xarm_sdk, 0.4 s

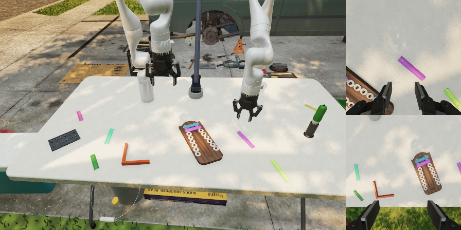R 434 -151 347, 0 0 -100, 0 100 0, 85. L 400 235 143, -1 0 -100, 38 92 0, 44. Camera 1209 -29 790, -78 -9 -62, -9 100 -3
right.set_servo_cartesian([434.5, -150.6, 347.2, 179.8, 0.0, -179.9])
right.set_gripper_position(849)
left.set_servo_cartesian([399.8, 235.1, 143.0, -179.9, -0.3, 157.6])
left.set_gripper_position(443)

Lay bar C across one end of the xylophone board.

right.set_servo_cartesian([434.5, -150.7, 347.2, 179.8, -0.1, -179.9])
left.set_servo_cartesian([409.6, 250.5, 96.9, -180.0, -0.2, 187.3])
